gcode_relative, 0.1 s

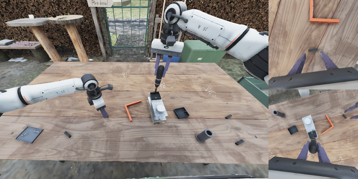R 558 -168 280, 0 0 -100, 42 91 0, 33. L 471 183 52, 0 0 -100, -87 -49 0, 66. Base. Head -3 46. Camera 151 -4 584, 69 -4 -72, -5 -100 0

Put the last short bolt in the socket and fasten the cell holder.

T1 G91 G1 X0.0 Y0.0 Z-2.6 A0.0 B0.0 C0.0 S23.1
